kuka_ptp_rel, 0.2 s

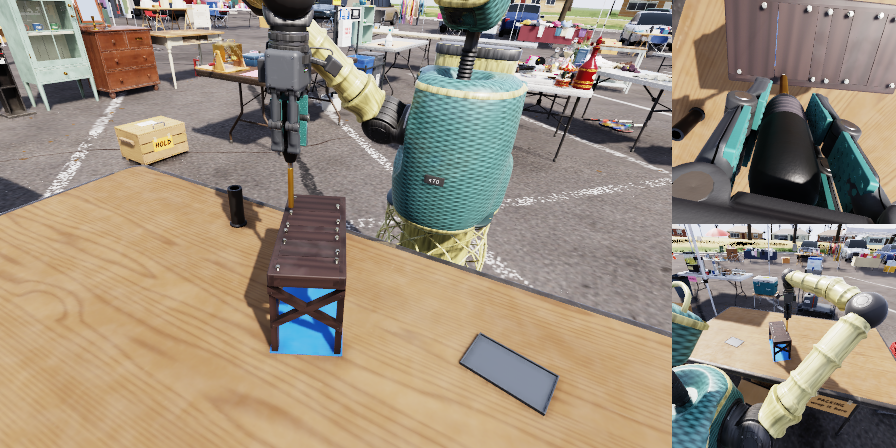R joints 145 35 52 95 -48 -88 120, 707 -187 346, 0 -1 -100, 97 24 0, 33. Torso joints 436. Base. Camera 1244 162 564, -77 -36 -53, -45 89 5

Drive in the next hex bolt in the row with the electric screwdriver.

PTP_REL {A1 -0.06, A2 0.05, A3 -0.12, A4 0.13, A5 -0.09, A6 0.20, A7 -0.01}
GRIP(23.3)
